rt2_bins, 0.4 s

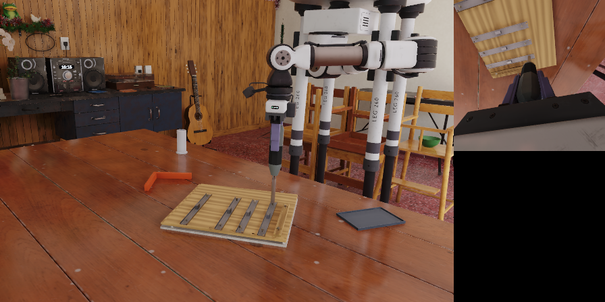R 663 67 193, 0 0 -100, -92 -39 0, 33. Base. Camera 1497 557 439, -76 -60 -27, -62 78 2

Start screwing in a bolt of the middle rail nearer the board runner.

0 128 128 126 128 128 128 255 128 128 128
